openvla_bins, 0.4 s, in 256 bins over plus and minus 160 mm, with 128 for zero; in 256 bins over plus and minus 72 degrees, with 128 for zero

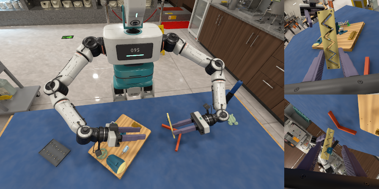R -9 195 643, 90 10 41, -38 -25 89, 58. L 177 194 707, -95 30 10, -6 -47 88, 38. Base. Camera 768, 2 -68 -73

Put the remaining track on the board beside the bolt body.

154 115 124 134 143 118 115 69 132 98 109 97 144 56 128 128 128
